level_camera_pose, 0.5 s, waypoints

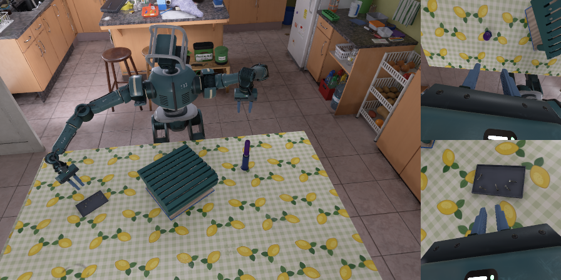R -742 1224 910, 54 79 -29, -47 0 -88, 20. L 161 879 1130, 0 100 0, -100 0 3, 46. Base. Camera 1283, -1 70 72, 100 2 0
R315806477554579471453500412020 L540720532500600500400500503046 B500500500

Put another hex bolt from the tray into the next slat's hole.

R314806477 B477456589
